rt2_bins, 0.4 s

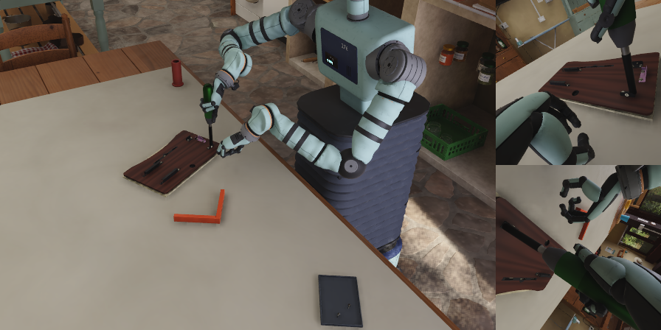R 549 -154 165, 79 -38 -48, 34 93 -17, 0, tips 57 79 66, 17 28 69, 4 21 56. L 497 -30 40, -4 -33 -94, -99 11 0, 4, tips 15 -27 90, 15 -52 92, 5 -36 62. Base. Camera 1100 1189 1003, -39 -70 -59, -88 48 0

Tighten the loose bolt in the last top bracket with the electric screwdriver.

0 128 128 128 128 128 128 255 128 128 128 128 128 128 128 128 128 128 128 128 128 128 128 241 128 128 128 128 128 128 128 128 128 128 128 128
